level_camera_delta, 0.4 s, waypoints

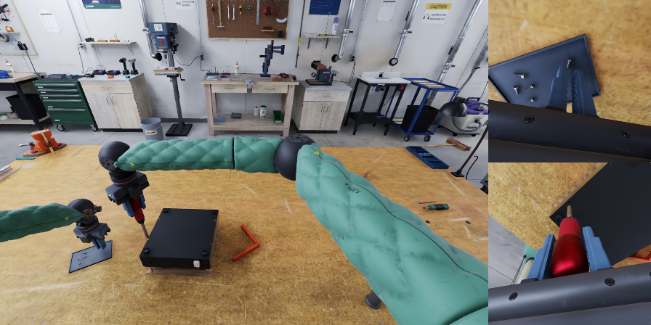R -360 522 513, 0 100 0, 51 0 86, 35. L -599 782 556, 0 100 0, 100 0 -8, 8. Camera 1574, 0 54 84, 100 -1 0

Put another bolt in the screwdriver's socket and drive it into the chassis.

R495509503500500500490 L500500500500500500501
